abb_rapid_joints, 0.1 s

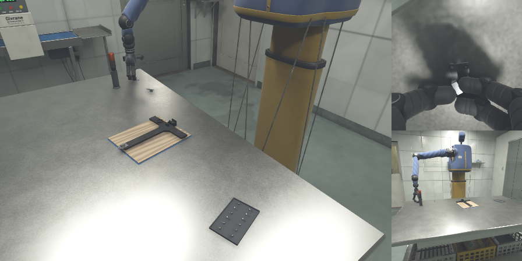R joints 51 79 -100 82 -40 -2 35, 457 -802 7, 1 0 -100, 53 85 0, 0, tips 0 -12 157, 15 11 160, -15 8 158. Torso joints 942. Base. Camera 1068 824 669, -48 -69 -54, -82 57 0
MoveAbsJ [50.8,79.5,-100.4,82.4,-40.0,-1.6,35.2], vmax, fine, tool0;
g_MoveTo 0.0;
Set_thumb [0.0,-12.5,157.3];
Set_index [15.2,11.4,159.6];
Set_middle [-15.2,8.2,158.1];
Set_torso [942.2];
Set_base [0.0,0.0,0.0];

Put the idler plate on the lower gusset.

MoveAbsJ [51.0,79.8,-100.2,82.8,-40.4,-1.7,35.2], vmax, fine, tool0;
Set_thumb [0.0,-8.6,156.2];
Set_index [15.2,7.5,158.1];
Set_middle [-15.2,8.3,158.2];
